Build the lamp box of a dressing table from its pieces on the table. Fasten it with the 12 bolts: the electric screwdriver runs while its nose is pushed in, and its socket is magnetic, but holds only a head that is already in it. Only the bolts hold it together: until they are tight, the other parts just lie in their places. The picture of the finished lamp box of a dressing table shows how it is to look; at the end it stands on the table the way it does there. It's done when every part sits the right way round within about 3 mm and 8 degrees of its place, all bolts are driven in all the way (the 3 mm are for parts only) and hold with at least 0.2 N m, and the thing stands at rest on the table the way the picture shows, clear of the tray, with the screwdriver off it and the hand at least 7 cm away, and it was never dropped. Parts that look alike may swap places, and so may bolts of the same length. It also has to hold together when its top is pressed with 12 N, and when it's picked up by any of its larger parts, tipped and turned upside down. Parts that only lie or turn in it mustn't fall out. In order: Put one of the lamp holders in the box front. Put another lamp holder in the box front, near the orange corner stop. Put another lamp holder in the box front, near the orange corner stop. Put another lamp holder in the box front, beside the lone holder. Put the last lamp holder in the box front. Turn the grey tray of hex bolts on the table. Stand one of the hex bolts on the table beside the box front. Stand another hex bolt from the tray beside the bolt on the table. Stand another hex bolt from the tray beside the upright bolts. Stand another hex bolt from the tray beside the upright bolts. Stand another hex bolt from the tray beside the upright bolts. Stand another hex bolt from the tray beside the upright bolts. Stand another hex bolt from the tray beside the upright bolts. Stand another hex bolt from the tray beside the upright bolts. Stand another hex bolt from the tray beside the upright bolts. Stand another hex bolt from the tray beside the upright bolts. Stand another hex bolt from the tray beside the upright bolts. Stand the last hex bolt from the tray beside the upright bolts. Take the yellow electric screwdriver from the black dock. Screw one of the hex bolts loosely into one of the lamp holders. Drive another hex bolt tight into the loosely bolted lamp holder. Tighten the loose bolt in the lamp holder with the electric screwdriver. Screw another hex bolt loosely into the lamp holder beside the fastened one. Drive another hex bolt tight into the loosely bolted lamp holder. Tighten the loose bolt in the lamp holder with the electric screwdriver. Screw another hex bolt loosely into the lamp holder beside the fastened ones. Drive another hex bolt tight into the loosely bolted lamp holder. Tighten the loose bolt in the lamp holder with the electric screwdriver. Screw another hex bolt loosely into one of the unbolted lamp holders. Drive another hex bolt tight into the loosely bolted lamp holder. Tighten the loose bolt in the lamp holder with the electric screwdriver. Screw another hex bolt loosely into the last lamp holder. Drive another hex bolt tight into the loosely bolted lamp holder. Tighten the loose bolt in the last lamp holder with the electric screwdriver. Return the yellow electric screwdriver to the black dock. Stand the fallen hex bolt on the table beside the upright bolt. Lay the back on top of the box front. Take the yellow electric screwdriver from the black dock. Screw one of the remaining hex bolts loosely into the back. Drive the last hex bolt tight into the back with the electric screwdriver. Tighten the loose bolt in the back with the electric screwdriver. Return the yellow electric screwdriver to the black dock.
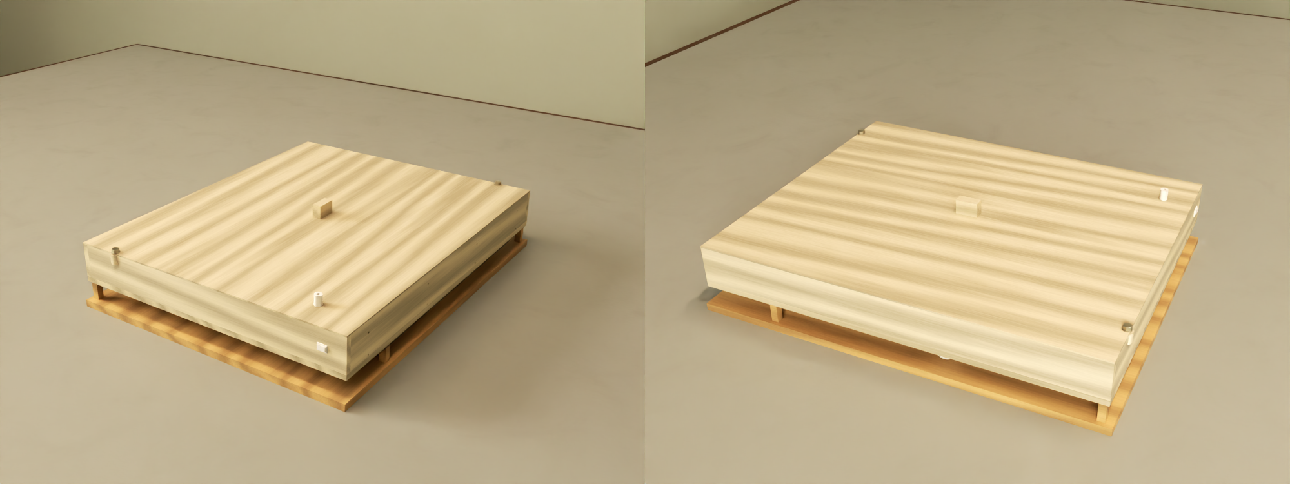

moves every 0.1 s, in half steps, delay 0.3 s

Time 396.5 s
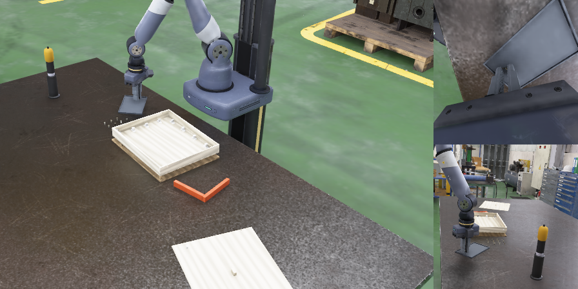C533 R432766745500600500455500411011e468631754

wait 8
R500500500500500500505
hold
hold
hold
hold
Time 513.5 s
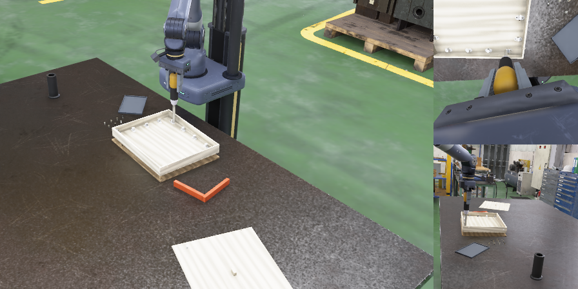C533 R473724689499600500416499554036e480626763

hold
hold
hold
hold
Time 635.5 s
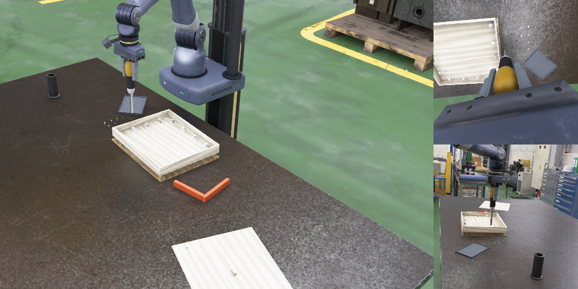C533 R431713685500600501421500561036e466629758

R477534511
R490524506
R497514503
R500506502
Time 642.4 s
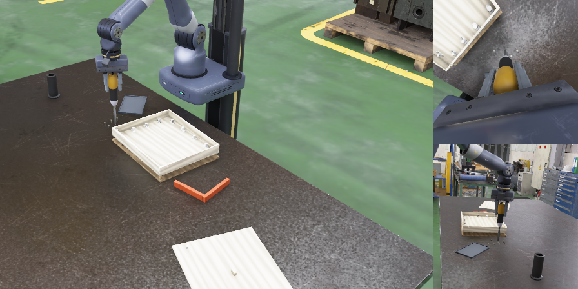C533 R417729691500600500405500468036e458633756

R501496502500414502500
R500498502500416502500
R500498502500416500500
R500496502500418500500
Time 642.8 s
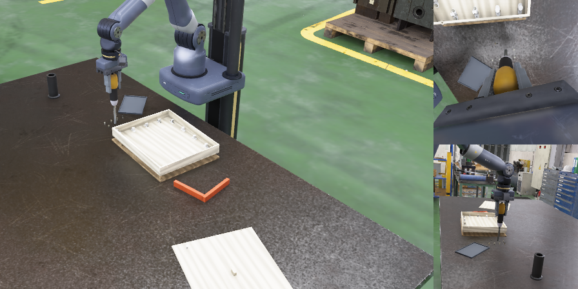C533 R417729692500600500445500417036e458633756

R501496502498422500500
R501498502498424500500
R499498504500440500500
R500500502500470500500
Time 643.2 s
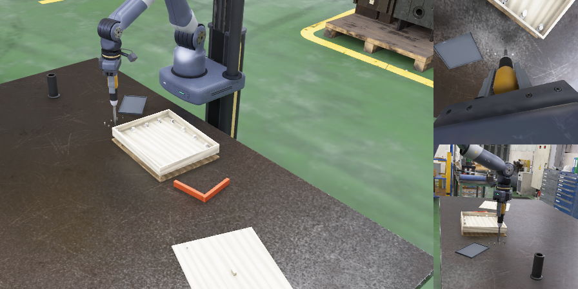C533 R417729692500600500504500400036e458633756

hold
hold
hold
hold
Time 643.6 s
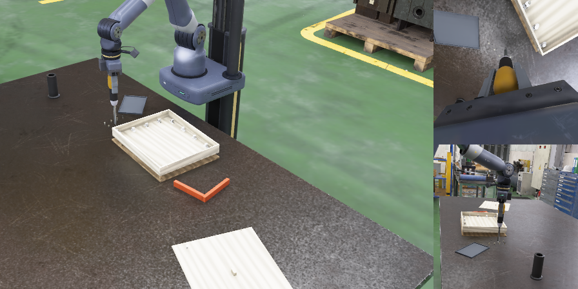C533 R417729692501600500538499408036e458633756

hold
hold
hold
hold
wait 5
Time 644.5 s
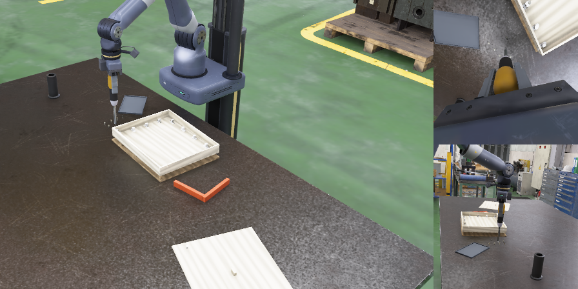C533 R417729692500600500538500407036e458633756

hold
hold
hold
hold
hold
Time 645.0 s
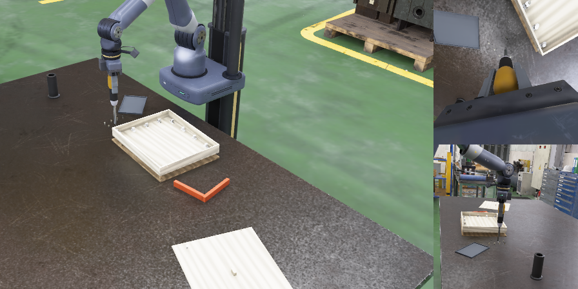C533 R417729692500600500538500407036e458633756

R500496502
R499488504
R499474504
R511458498500494502500
R531448493500486500500
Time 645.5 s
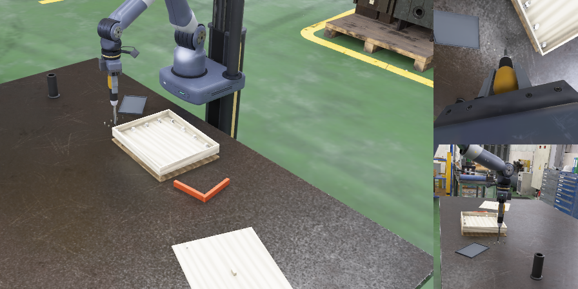C533 R417729692500600500538500407036e458633756

R555446485500474500500
R577452478500462500500
R593458473500456500500
R599464473498454500500
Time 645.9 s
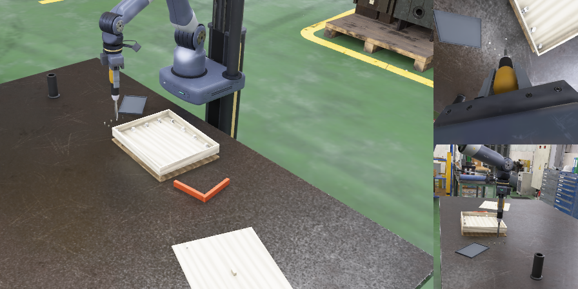C533 R420722691500600500543500410036e460631758

R586480476498458500500
R561504484500470498500
R537522492500482498500
R517528498
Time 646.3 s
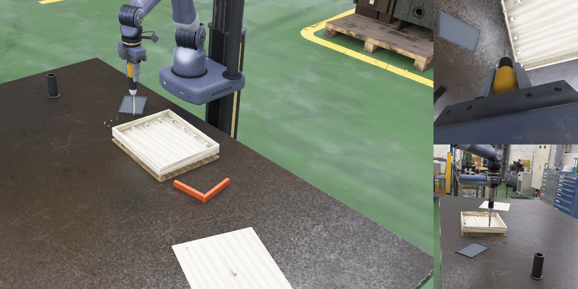C533 R439713685500600500569500427036e469628760

R502520500
R497510503500500500500
R497502503
hold
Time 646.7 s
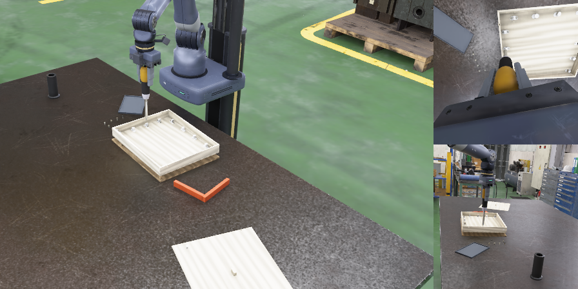C533 R448716682500600500579500439036e472628758

hold
hold
hold
hold
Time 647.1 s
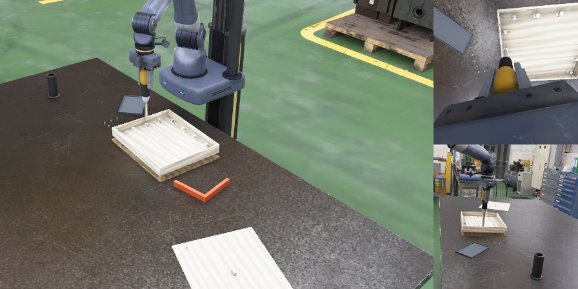C533 R448718682500600500579500439036e471629758

hold
hold
hold
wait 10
R497502505
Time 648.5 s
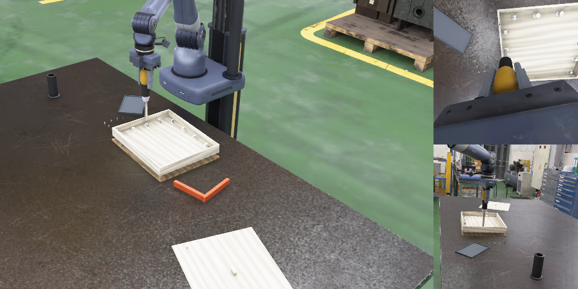C533 R448718682500600500579500439036e471629758

R494506509
R494508507
R497506503
R499504504
R499502504
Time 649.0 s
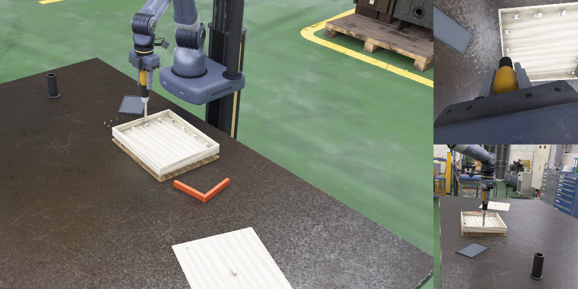C533 R447720683500600500579500439036e471629758

R500500502
hold
hold
hold
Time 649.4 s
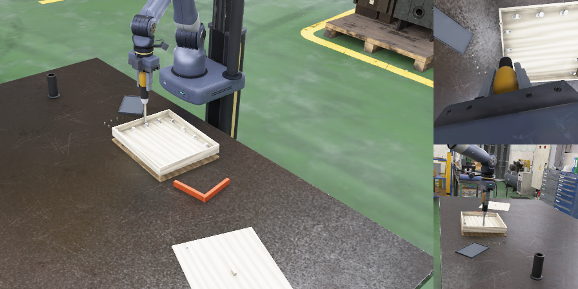C533 R447721683500600500579500439036e471629757

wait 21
R500500502
R501506502
R501506504
hold
R500498502
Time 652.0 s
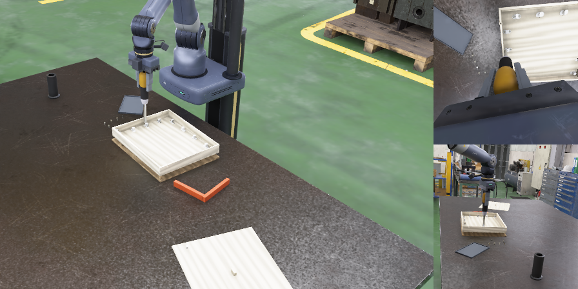C533 R447722683500600500579500439036e471629757

hold
hold
hold
hold
hold
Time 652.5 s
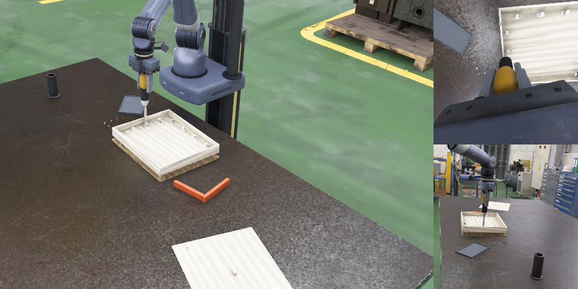C533 R447723683500600500579500439036e471629757

hold
hold
hold
hold
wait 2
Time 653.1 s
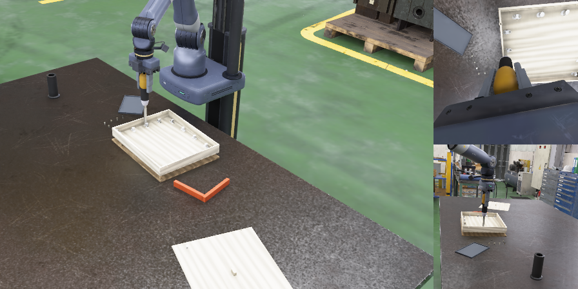C533 R447723683500600500579500439036e471629757

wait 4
R499498504
R497502503
R497504503
hold
R501502502
hold
R501504502
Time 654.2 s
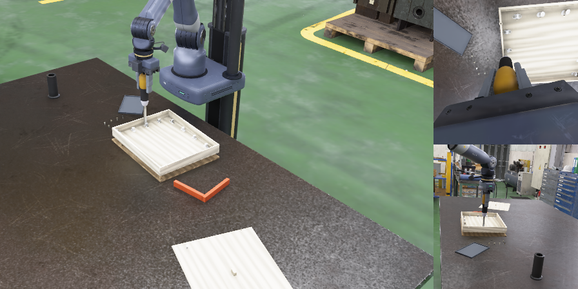C533 R447723683501600500579499439036e470629757

R499508504
R499510504
hold
hold
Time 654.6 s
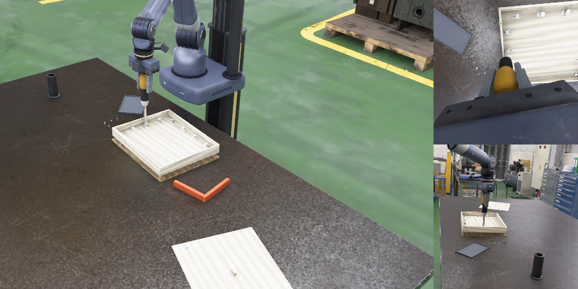C533 R447723683500600500579500439036e471629757

hold
hold
hold
hold
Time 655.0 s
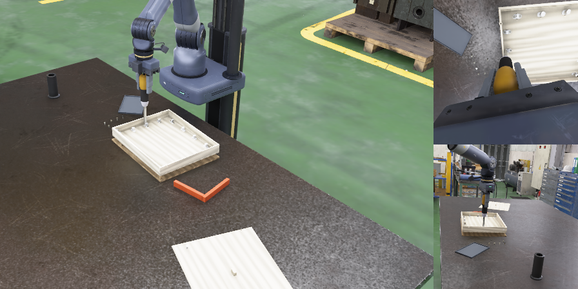C533 R447724683500600500579499439036e470629756

hold
hold
hold
hold
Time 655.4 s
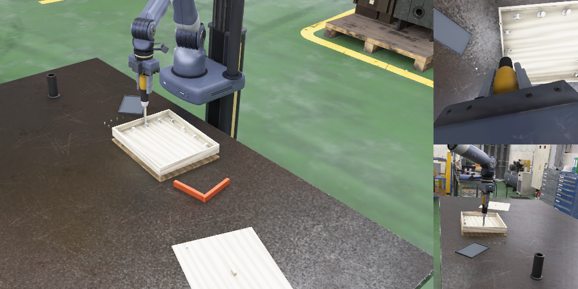C533 R447724683500600500579499439036e470629756

hold
hold
R501500502
R501498502
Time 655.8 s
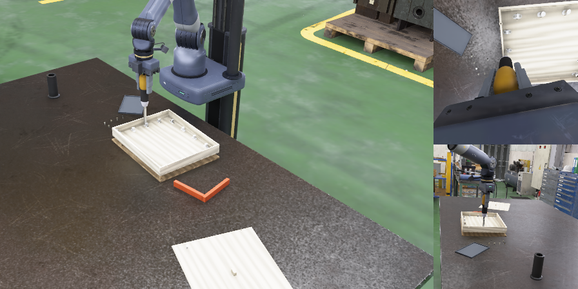C533 R447724683500600500579499439036e470630756

R500498502
hold
hold
hold
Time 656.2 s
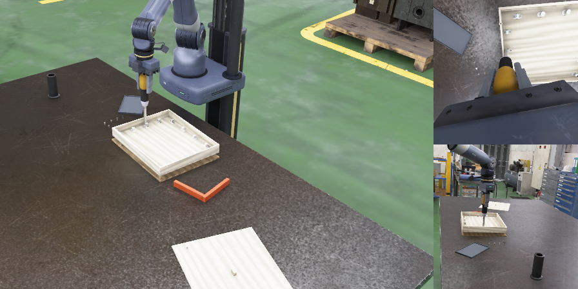C533 R447724683500600500579500439036e471629757

hold
hold
hold
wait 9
R500502502
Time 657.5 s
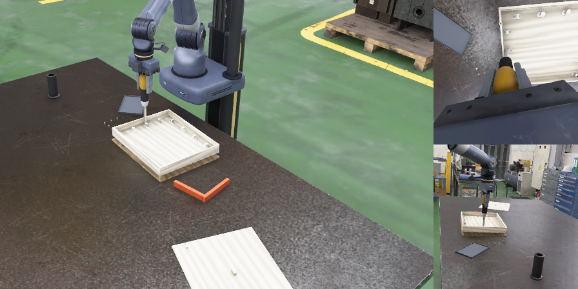C533 R447724683500600500579500439036e470629756

R500506502
R500508502
R500510502
hold
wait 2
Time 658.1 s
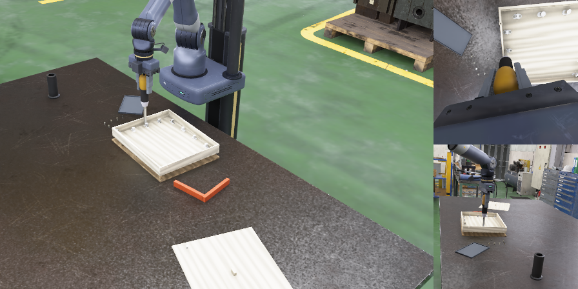C533 R447724683500600500579500439036e470630756

hold
hold
hold
hold
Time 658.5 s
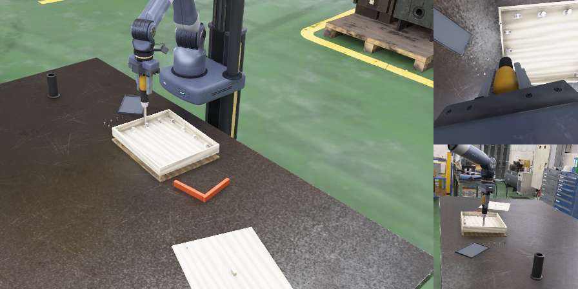C533 R447725683500600500579500439036e470630756

hold
hold
hold
hold
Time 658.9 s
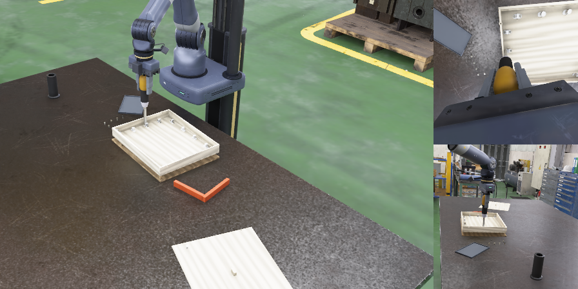C533 R447725683500600500579500439036e470630756

R500504502500500500500
hold
hold
hold
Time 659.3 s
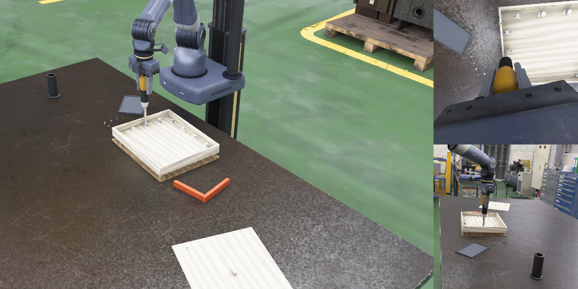C533 R447725683500600500579500439036e470630756

hold
hold
hold
hold
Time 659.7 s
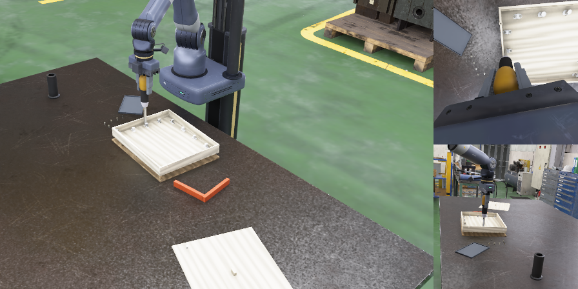C533 R447725683500600500579500439036e470630756

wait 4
R500500502
R500498502
R500496502
R499496504500498500500
R500498502500492500500
R500498502500490500500
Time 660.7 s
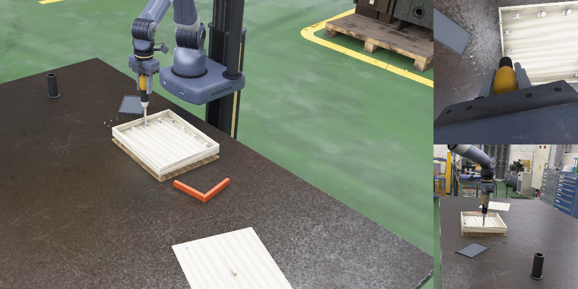C533 R447724683500600500579500439036e470630756

R500496502
R500494502
R500492502
hold
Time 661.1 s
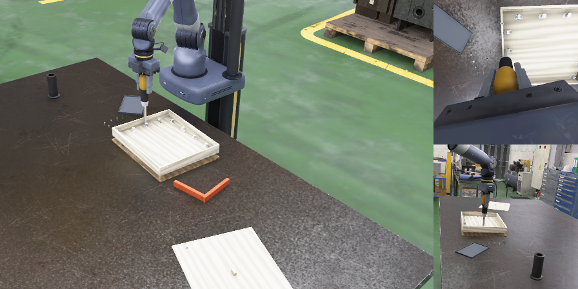C533 R447724683500600500582500443036e470630756

R500492502
hold
hold
hold
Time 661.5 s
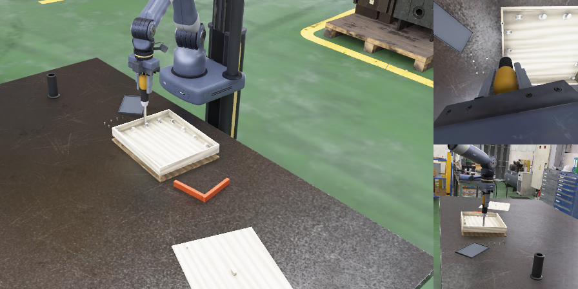C533 R447723683500600500582500443036e470629756

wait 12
R500494502
R500486502
R501476502
R507480498
R511490490
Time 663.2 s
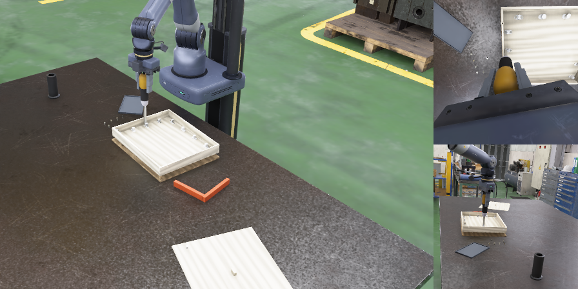C533 R447723683500600500582500443036e470629757

R512496486
R511496488
R508500494
R504504499
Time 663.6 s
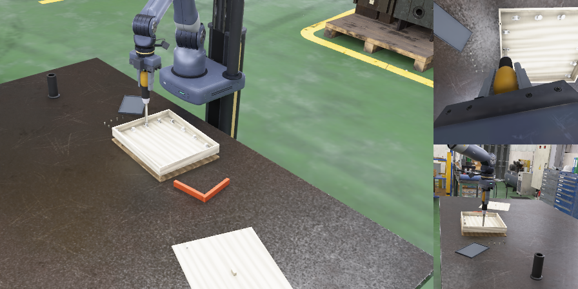C533 R448720681500600500582500443036e471629757

R500506502
R499504504
R499504504
R500504502
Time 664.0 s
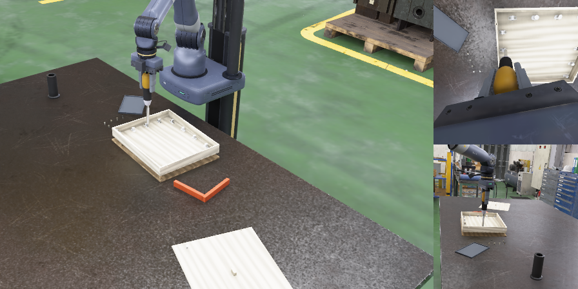C533 R450721680500600500582500443036e472630755

R500504502
R500502502
R500502502
R500504502
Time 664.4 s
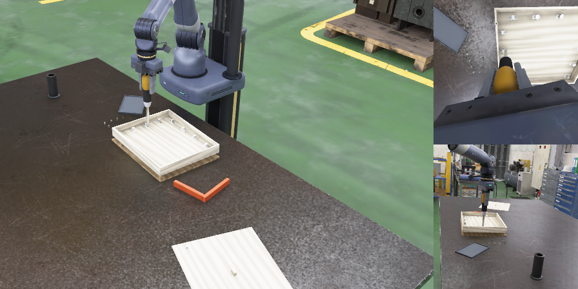C533 R450723680500600500582500443036e471630755

R499504504
R499506504
hold
hold
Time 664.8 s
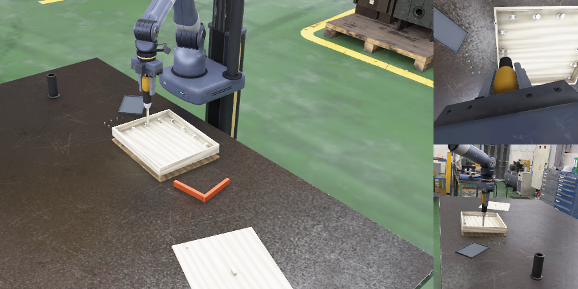C533 R450724680500600500582500443036e471630754

hold
hold
hold
hold
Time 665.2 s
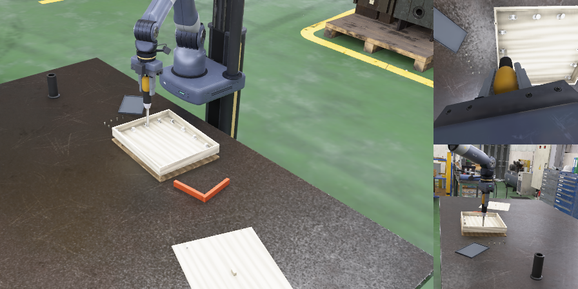C533 R450724680500600500582499443036e471630754

hold
hold
hold
hold
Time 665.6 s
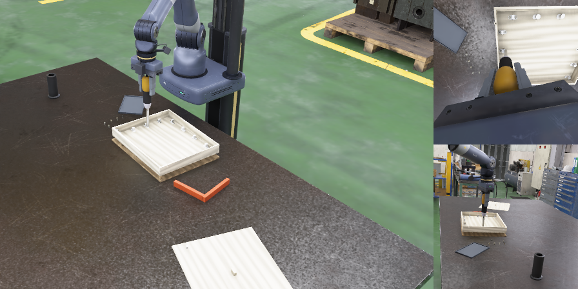C533 R450724680500600500582499443036e471631754

hold
hold
hold
hold
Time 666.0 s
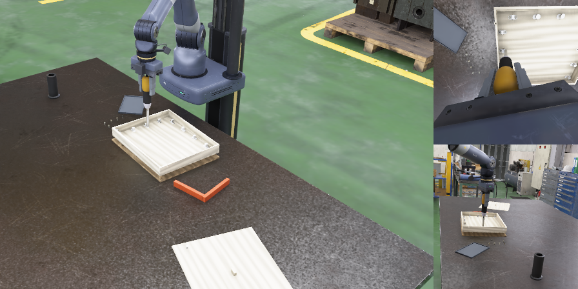C533 R450724680500600500582499443036e471631754

hold
hold
hold
hold
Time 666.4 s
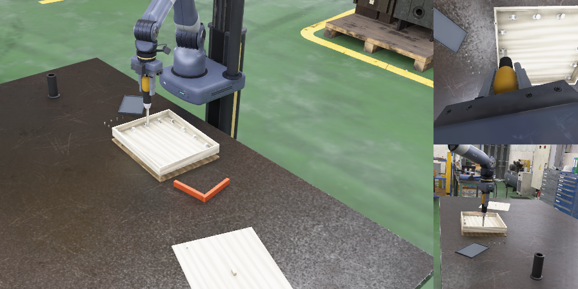C533 R450724680500600500582499443036e471631754

R500506502
R500510502
hold
hold
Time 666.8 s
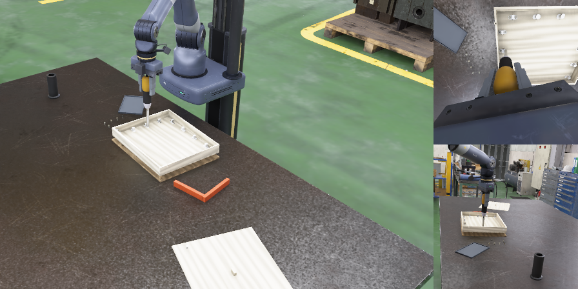C533 R450724680500600500582499443036e471631754

hold
hold
hold
hold
